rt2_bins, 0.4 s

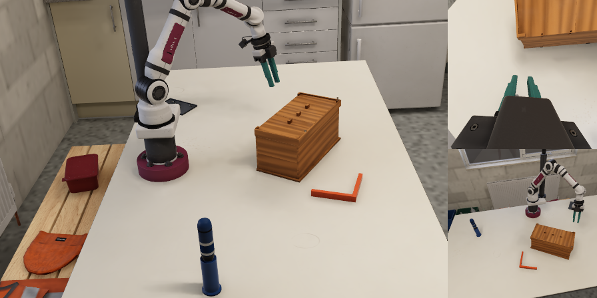R 380 271 182, 25 0 -97, -62 -77 -16, 22. Camera 363 -1603 975, -8 87 -49, 100 5 -8

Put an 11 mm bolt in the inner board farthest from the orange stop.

0 71 163 107 136 133 120 186
